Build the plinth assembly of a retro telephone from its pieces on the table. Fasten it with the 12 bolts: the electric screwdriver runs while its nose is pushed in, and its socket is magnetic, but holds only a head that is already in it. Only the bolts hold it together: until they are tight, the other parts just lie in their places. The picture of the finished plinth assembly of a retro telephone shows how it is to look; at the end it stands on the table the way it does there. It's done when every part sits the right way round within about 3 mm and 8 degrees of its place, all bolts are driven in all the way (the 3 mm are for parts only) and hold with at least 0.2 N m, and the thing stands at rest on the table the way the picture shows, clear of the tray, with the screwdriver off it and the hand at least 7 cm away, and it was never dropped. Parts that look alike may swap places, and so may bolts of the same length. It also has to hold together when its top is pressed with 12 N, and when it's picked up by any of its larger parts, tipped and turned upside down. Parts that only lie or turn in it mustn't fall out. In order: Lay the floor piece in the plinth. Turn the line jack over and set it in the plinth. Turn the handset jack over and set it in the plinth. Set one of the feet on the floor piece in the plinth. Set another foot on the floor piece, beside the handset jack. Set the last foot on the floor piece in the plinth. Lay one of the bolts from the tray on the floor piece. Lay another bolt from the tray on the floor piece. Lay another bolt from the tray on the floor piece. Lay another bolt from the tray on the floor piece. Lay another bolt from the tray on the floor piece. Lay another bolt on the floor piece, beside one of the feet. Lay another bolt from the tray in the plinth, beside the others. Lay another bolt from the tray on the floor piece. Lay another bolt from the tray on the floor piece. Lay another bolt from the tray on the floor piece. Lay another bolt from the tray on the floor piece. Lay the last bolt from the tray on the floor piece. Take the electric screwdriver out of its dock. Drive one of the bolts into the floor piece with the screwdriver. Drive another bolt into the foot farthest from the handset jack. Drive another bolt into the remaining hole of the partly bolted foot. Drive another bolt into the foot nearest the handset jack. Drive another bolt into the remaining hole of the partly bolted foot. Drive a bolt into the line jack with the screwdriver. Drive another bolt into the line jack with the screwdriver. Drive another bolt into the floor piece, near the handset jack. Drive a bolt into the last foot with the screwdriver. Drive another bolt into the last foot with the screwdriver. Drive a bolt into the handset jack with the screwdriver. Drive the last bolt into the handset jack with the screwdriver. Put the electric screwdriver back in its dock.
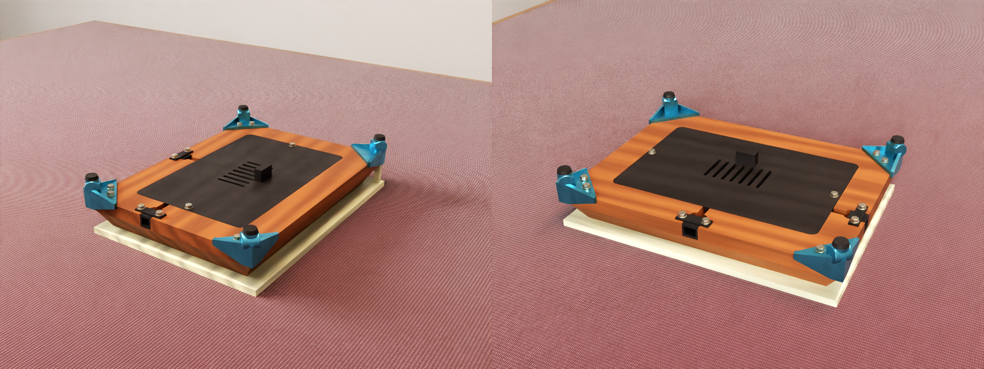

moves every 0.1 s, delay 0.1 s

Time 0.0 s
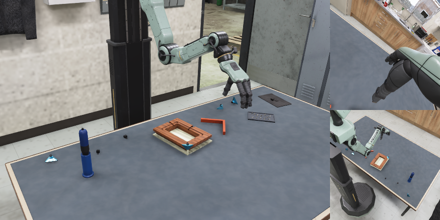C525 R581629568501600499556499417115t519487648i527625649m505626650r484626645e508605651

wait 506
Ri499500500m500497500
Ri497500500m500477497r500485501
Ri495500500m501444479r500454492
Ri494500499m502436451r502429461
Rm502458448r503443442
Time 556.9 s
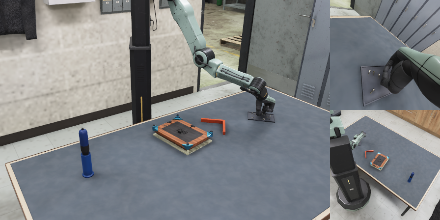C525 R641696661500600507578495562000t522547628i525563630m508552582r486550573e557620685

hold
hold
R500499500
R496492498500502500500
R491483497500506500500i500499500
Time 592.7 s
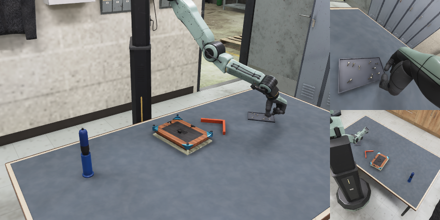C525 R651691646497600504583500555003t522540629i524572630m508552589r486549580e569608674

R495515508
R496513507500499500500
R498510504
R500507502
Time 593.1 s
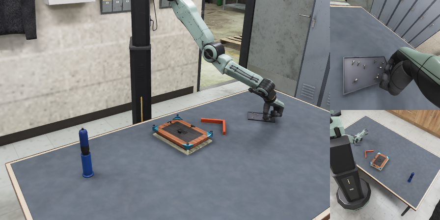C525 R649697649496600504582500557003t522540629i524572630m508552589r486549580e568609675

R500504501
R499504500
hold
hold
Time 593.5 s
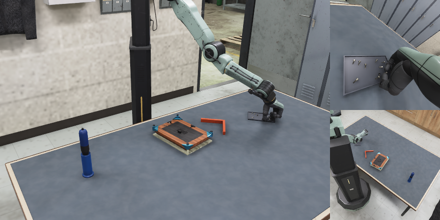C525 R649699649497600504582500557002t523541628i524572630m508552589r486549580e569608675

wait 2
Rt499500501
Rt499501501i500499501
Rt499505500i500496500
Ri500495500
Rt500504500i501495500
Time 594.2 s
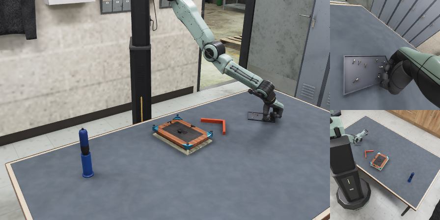C525 R649699649497600504582500557000t522544628i524569630m508552589r486549580e569608675

Rt500503500i500496500
Rt500503500i500496500
Rt500504500
Rt500500499i500499500
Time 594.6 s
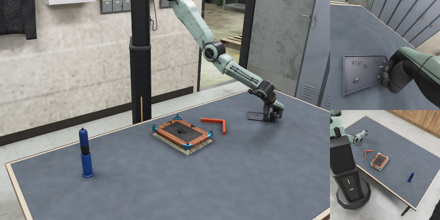C525 R649699649497600504582500557000t522548629i525565630m508552589r486549580e569608674

Rt500501499i500498499m500500498r500500498
Rm500500496r500500496
hold
Rm500500497r500500497
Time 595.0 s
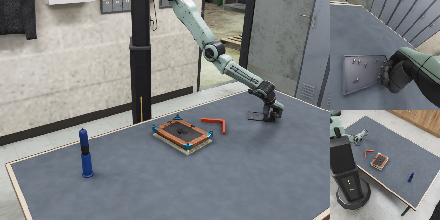C525 R649699649497600504582500557000t522548628i525564630m508552586r486549577e569608674

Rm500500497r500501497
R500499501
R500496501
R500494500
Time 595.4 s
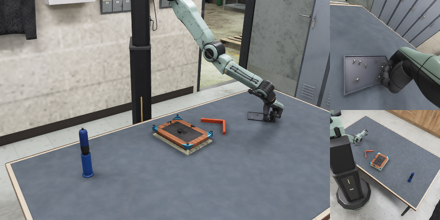C525 R649699649496600504582500557000t522548628i525564630m508552583r486550573e569608675

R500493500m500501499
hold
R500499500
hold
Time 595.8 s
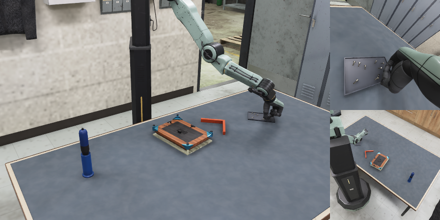C525 R649696649497600504582500557000t522548628i525564630m508553582r486550573e567610676

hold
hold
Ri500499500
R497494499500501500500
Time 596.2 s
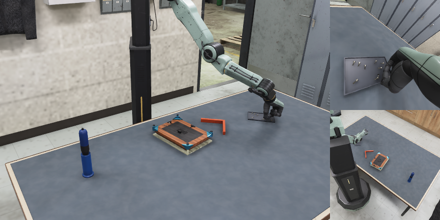C525 R649696649497600504582500557000t522548628i525563630m508553582r486550573e568610676

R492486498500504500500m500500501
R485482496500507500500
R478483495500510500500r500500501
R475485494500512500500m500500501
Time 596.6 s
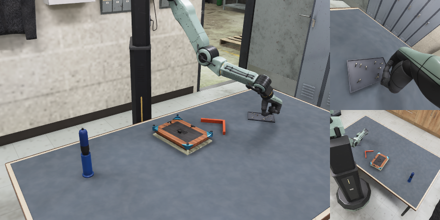C525 R645690648497600504587500550000t522548628i525563630m508553582r486550573e561615679

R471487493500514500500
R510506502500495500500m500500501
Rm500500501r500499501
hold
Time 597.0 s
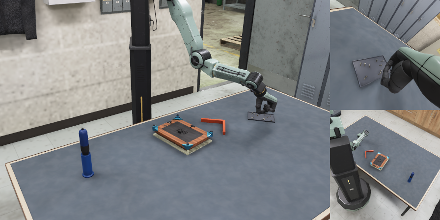C525 R641688647499600504589499545000t522548628i525563630m508553583r486550574e553622684

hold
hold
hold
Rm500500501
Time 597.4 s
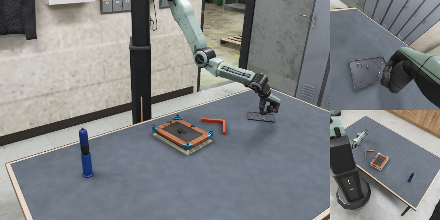C525 R643689648498600504588500548000t522548628i525563630m508553584r486549575e557618681

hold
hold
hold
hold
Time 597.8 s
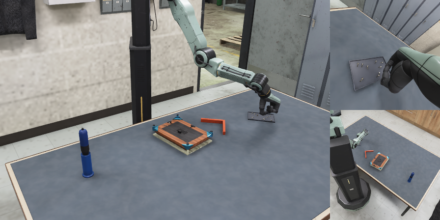C525 R643690647498600504588500548000t522548628i525563630m508553584r486549575e557618681

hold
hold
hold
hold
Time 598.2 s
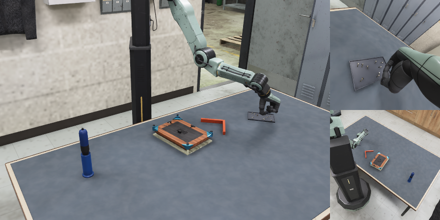C525 R643689648498600504588500548000t522548628i525563630m508553584r486549575e557618681

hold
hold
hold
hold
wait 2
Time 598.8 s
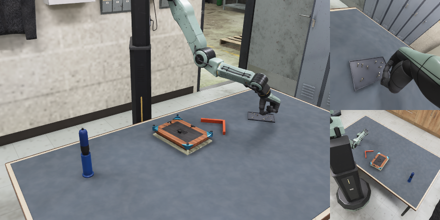C525 R643689648498600504588500548000t522548628i525563630m508553584r486549575e557618681

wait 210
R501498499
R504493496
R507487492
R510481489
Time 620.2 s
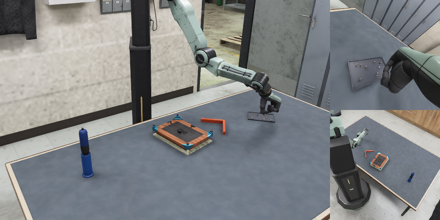C525 R644687646498600504588500548000t522548628i525563630m508553584r486549575e558618681

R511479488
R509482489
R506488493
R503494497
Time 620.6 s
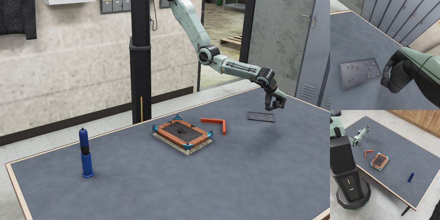C525 R648679642498600504588500548000t522548628i525563630m508553584r486549575e562613677

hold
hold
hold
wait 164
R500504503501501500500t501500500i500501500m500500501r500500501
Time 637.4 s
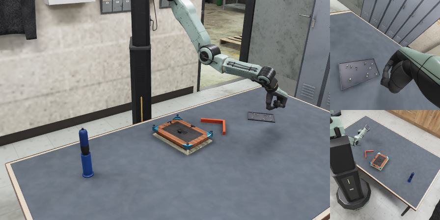C525 R649678641498600504588500548000t522548628i525563630m508553584r486549575e563613676

R499510509501502498500t500497500i499504500m500500502r500500502
R499516515502503496500t500493501i499508501m500500503r500500504
R499520520503504495500t500493501i499508501m500500503r500500504
R500520520503504495500m500500503
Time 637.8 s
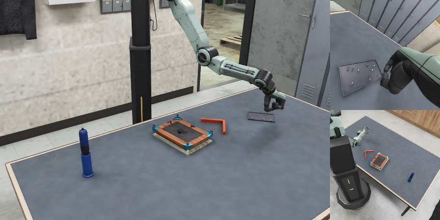C525 R649684646502600507589496545000t522544629i524569631m508552587r486549578e561615678

R500517516502503496500t500498500
R500511510
R500505504
hold
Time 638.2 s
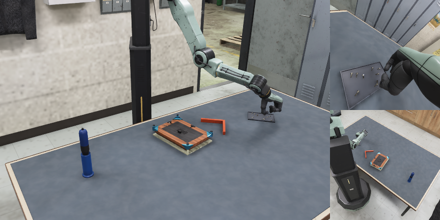C525 R649690652506599509591490541002t522541629i524572631m508552589r486549580e557619683

R499500500
hold
hold
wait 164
R500501500500501499500
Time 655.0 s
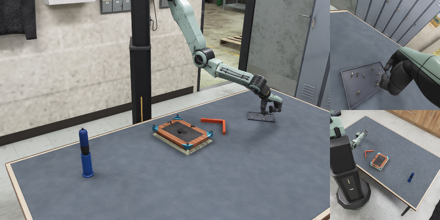C525 R649690652506599509591490541002t522541629i524572631m508552589r486549580e556620683

R498507505501502498500
R496516510502503496500
R496518509502503496500
R497514505
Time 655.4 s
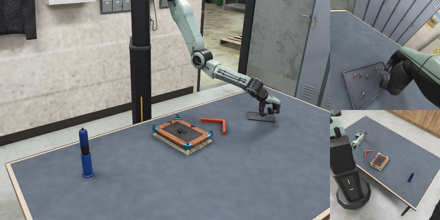C525 R648695655511599511591486538002t522541629i524572631m508553589r486549580e554621685

R500509502500501499500
R501506501
R501503500
R500501500
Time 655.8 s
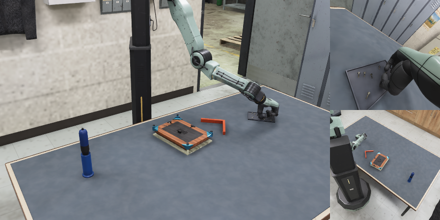C525 R648698655512599511592485537002t522541629i524572631m508553589r486549580e553622686

hold
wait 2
Rt500501501i500498500
Rt500505501i501495500
Rt500505500i501494499
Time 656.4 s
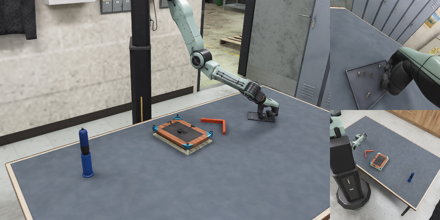C525 R648698655512599511592485537002t522542628i524572631m508552589r486549580e553622686

Rt500504500i501494500
Rt500503500i500495500
Rt500503500i500496500
Rt500503500
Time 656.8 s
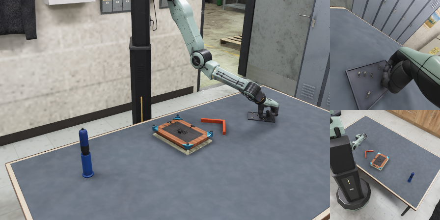C525 R648698656512599511592485537000t522547628i525565631m508552589r486549580e553622686

Rt500501499i500497498r500500499
Ri501497498m500500497r500500497
Rt501501499i501496498m500500496r500500496
Rm500500496r500500496
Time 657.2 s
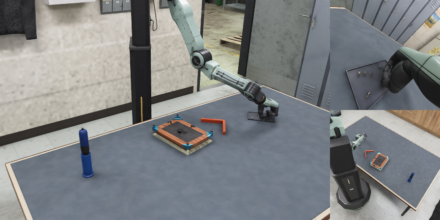C525 R648698656512599511592485537000t522548628i525563631m508553588r486549579e553622686

Rm500500496r500500497
Rt500502499i500498499r500501497
Rm500500498
hold
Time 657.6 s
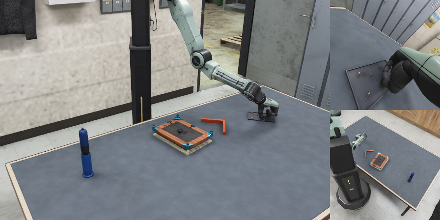C525 R648698656512599511592485537000t522547629i525562631m508553583r486549574e553622686

hold
hold
R500498500
R500495500
R500493501
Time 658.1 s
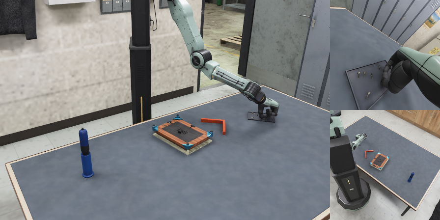C525 R648698656512599511592485537000t522547629i525562631m508553582r486550573e553622686

R500493501
hold
R500499500
hold
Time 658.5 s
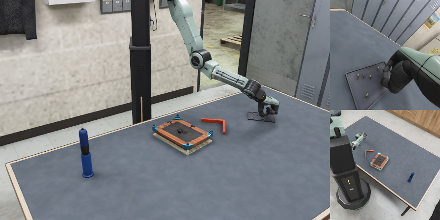C525 R648696656512599511592485537000t522547629i525562631m508553582r486550573e552623687

hold
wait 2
R496494499500501500500
R491485497500503500500
R482480493500508500500i500499500r500500501
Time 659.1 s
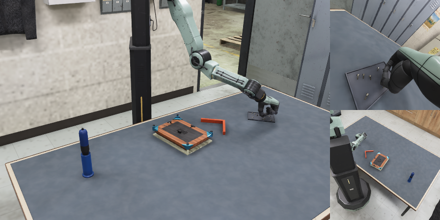C525 R647695656512599511592485536000t522547629i525562631m508553582r486550573e552623687

R472479490501512501500m500500501
R466481489501515501500
R464484490501516501500
R463488490501516501500m500500501r500499501
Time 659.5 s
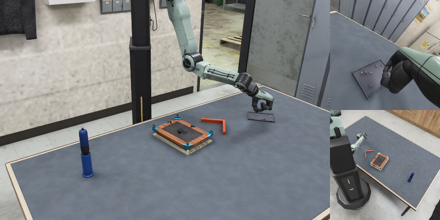C525 R636686652513599509597485520000t522548628i525563631m508553583r486550574e540629694

R463491489501516501500
R463493488500516502500
R463492487500516502500
R463492486501516501500
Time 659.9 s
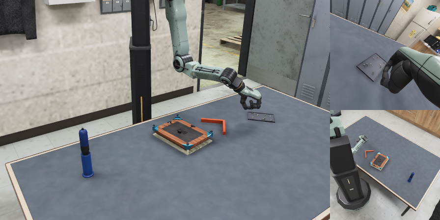C525 R620681647514599507599486496000t522548628i525563631m508552584r486549575e527633704

R462493486501516501500
R461494487500516502500
R461494487500517502500m500500501
R462494487500517501500
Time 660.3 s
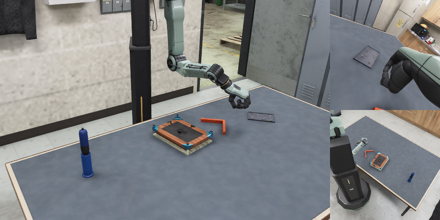C525 R604678641515599505595487472000t522548628i525563631m508552584r486549575e519635712

R462495487500516501500
R462495487501516502500
R462496486501516502500
R462496486500516502500
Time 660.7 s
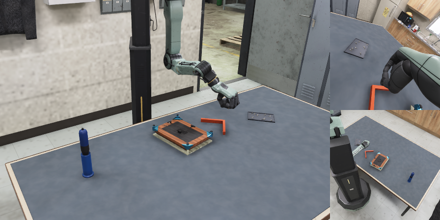C525 R587675635515599502585489449000t522548628i525563631m508552585r486549575e514635721

R462496487500517502500
R462497487500517502500
R462498488501516502500
R462498487501516502500
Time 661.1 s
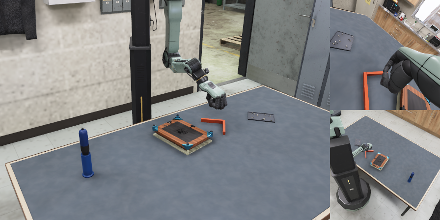C525 R571673629513599499570490429000t522548628i525563631m508552585r486549575e512635727

R462499486500517502500
R462500487500517502500
R462500487500516502500
R462501486500516502500
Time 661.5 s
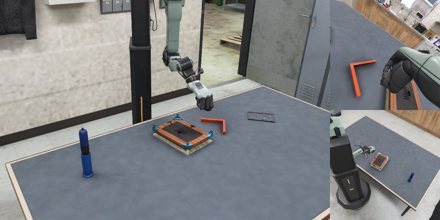C525 R554672623512599498550492414000t522548628i525563631m508552585r486549575e513635731

R463501486501517502500
R462502486501517502500
R461503486500516502500
R461505486500516502500
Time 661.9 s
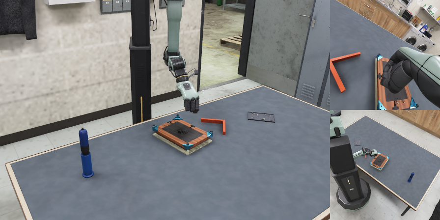C525 R537672617510599496528494404000t522548628i525563631m508552585r486549575e515635731

R462507487500517502500i500498499
R463509487500517502500
R464512488500516502500
R470516490500513502500
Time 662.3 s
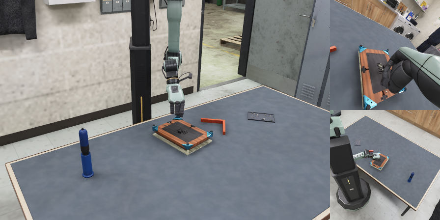C525 R521675611507600495504494400000t522548628i525563631m508552585r486549575e516635729

R481518494500508501500
R490514497500504501500
hold
hold
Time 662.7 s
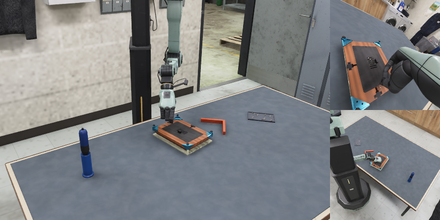C525 R512682609506600494490495401000t522548628i525563631m508552585r486549575e516635727

hold
hold
hold
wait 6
Rt500501500
